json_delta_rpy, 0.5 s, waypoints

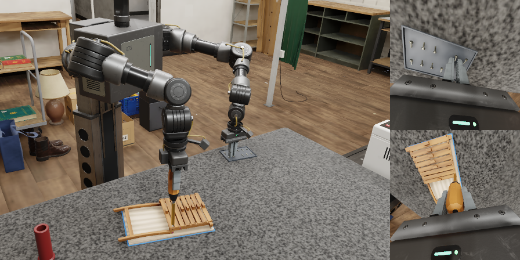R 567 -394 203, 0 0 -100, 73 -68 0, 31. L 518 175 15, 0 0 -100, -52 -85 0, 7. Base. Camera 1045 -1163 829, -43 79 -44, 87 50 5

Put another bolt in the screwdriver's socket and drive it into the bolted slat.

{"right": {"position": {"x": -0.2, "y": -2.1, "z": 1.1}, "rotation": {"roll": 0.1, "pitch": -0.2, "yaw": 0.0}, "grip": 0.00}, "left": {"position": {"x": -0.1, "y": 0.1, "z": -0.3}, "grip": 0.08}}
